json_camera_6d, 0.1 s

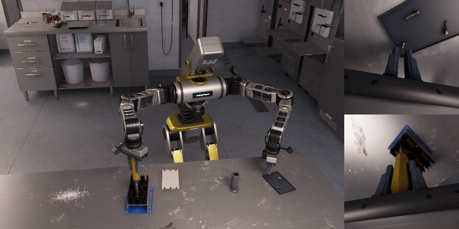R -156 227 1366, 0 87 49, -82 -28 50, 30. L 495 288 1658, 0 87 49, -30 47 -83, 12. Base. Camera 1864, 0 -87 -49
{"right": {"position": [-0.156, 0.227, 1.366], "rotation": [-0.569, 0.401, -0.718, -0.822, -0.278, 0.497], "gripper": 0.030}, "left": {"position": [0.495, 0.288, 1.658], "rotation": [0.953, 0.149, -0.262, -0.302, 0.467, -0.832], "gripper": 0.012}, "base": [0.000, 0.000, 0.000]}

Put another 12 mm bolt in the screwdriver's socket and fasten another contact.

{"right": {"position": [-0.156, 0.227, 1.367], "rotation": [-0.569, 0.402, -0.718, -0.822, -0.278, 0.496], "gripper": 0.000}, "left": {"position": [0.495, 0.288, 1.657], "rotation": [0.953, 0.149, -0.262, -0.302, 0.466, -0.832], "gripper": 0.012}, "base": [0.000, 0.000, 0.000]}
